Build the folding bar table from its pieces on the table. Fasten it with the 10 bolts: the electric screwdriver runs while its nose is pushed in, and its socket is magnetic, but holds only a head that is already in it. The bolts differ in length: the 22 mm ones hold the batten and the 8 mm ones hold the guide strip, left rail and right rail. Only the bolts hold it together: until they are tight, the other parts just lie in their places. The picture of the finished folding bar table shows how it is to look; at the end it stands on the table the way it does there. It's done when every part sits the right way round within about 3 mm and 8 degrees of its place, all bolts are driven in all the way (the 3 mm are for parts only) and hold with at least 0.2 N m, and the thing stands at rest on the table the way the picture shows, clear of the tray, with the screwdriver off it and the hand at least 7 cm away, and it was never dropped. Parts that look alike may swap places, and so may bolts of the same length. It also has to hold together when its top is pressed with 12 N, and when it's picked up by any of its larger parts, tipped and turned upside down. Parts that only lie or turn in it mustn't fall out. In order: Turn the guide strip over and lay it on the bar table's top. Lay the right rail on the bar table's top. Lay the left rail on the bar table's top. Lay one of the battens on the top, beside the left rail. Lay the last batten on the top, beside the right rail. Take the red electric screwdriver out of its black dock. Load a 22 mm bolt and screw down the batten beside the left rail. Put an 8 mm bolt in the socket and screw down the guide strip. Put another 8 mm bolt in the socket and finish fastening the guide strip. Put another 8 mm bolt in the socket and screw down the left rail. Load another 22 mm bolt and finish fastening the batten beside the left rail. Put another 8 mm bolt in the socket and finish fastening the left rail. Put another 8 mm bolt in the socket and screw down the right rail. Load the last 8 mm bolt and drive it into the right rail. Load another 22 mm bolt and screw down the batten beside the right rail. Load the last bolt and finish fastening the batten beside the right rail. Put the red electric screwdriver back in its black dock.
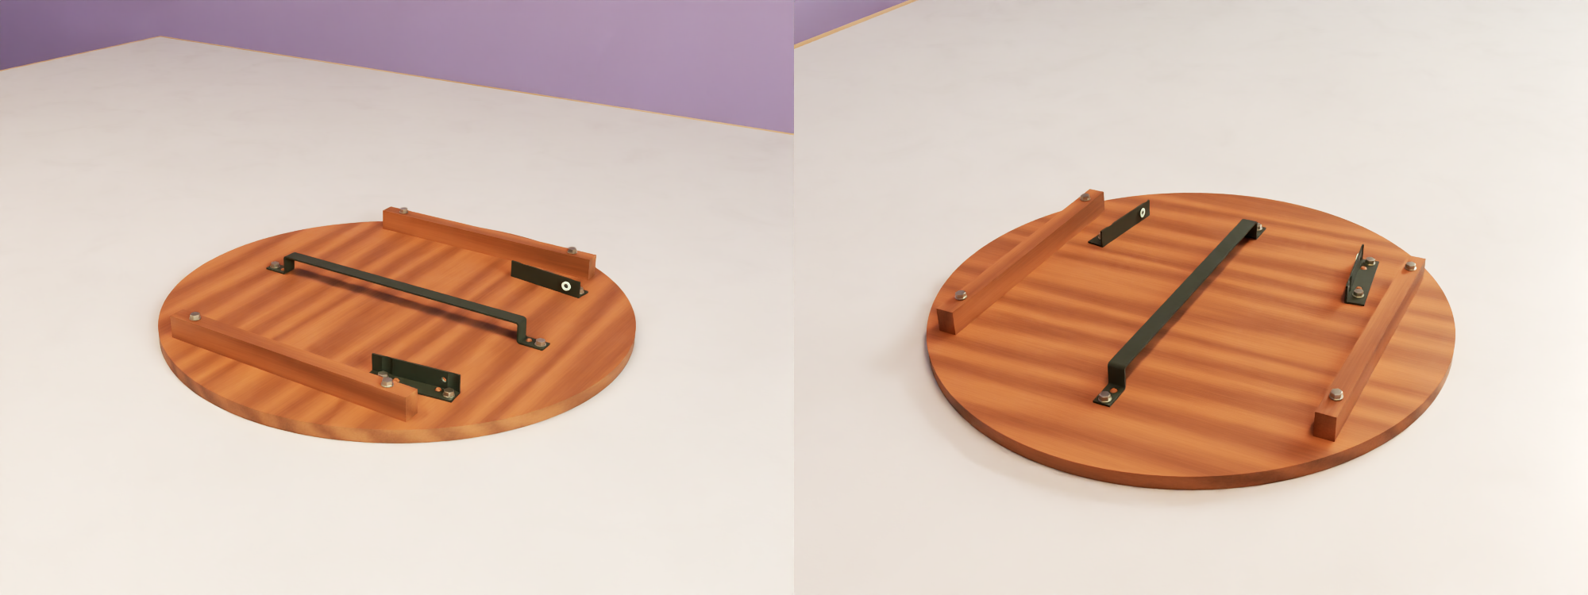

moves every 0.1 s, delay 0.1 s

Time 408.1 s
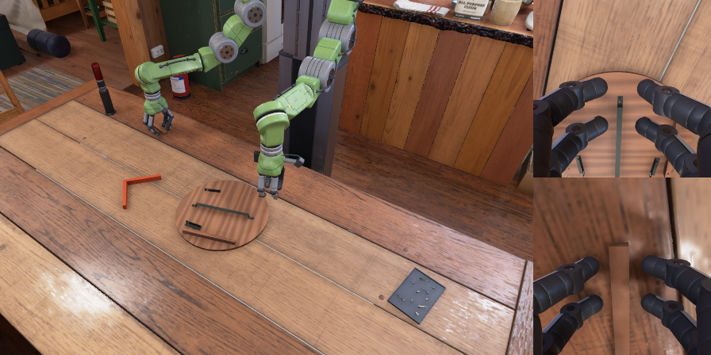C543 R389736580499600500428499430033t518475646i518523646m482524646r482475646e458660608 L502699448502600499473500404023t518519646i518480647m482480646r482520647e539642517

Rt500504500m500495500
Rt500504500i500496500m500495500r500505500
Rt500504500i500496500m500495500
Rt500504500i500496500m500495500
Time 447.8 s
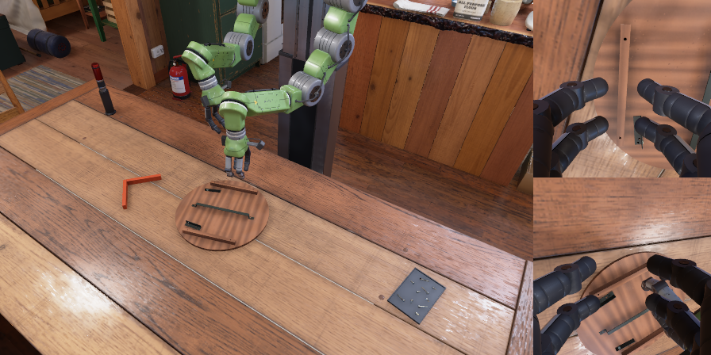C543 R465693519533592477577460450040t518472647i518528646m482528647r482472646e474655601 L476714486502600500473500404023t518519647i518481647m482481646r482519647e533665536

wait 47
B499499500
B498493500
B495483500
L499499502 B492471500
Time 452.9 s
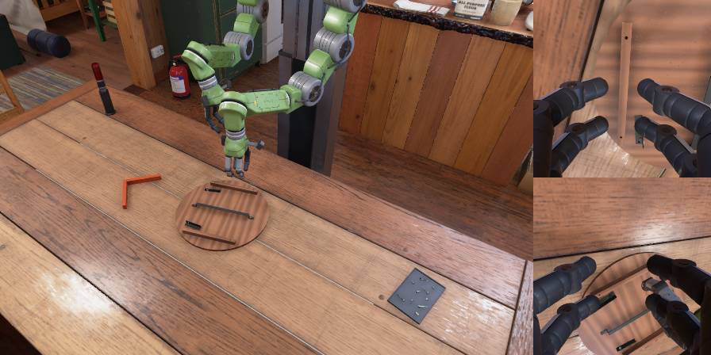C543 R465693520532592478577461450040t518472647i518528646m482528647r482472646e473655602 L475714487501600500473501404023t518519647i518481647m482481646r482519647e533665537

B489461500
B487453500
B485446500
B484441500
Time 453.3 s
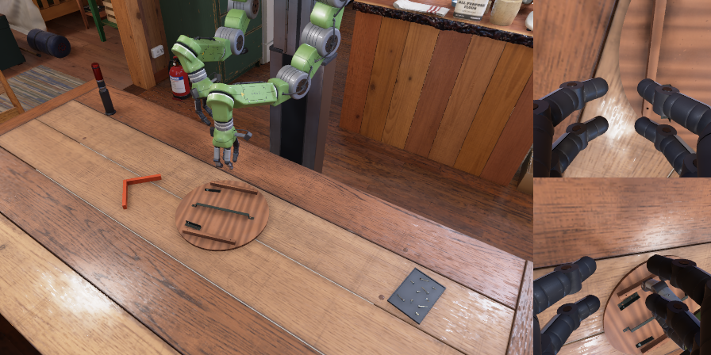C543 R453693534533592477577460450040t518472647i518528646m482528647r482472646e464655614 L464714501502600500473500404023t518519647i518481647m482481646r482519647e523665549

B483437500
B482436500
B482435500
B482437500
